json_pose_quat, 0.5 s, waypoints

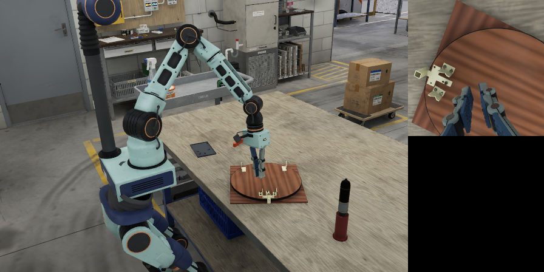R 448 -126 840, 2 -12 -99, -18 98 -12, 14. Base. Camera -314 -1274 1635, 38 83 -41, 90 -44 -6
{"arm": {"position": [0.448, -0.126, 0.840], "rotation": [0.005, -0.090, 0.994, -0.059], "gripper": 0.014}, "base": [0.000, 0.000, 0.000]}

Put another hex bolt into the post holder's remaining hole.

{"arm": {"position": [0.438, -0.047, 0.835], "rotation": [-0.016, -0.466, 0.883, -0.045]}}
